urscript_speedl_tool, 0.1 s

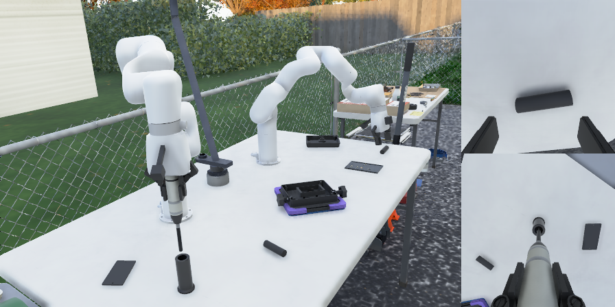R -168 382 870, 1 100 -1, -99 1 12, 33. L 730 614 1852, 15 98 -16, 74 0 67, 89. Camera 677, -2 32 95, 100 7 0

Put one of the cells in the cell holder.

speedl(in_tool([0.000, 0.000, 0.000, 0.00, 0.00, 0.00]), a=5) # right
rq_move(255) # right
speedl(in_tool([-0.002, 0.017, 0.003, -0.12, -0.01, -0.49]), a=5) # left
rq_move(0) # left
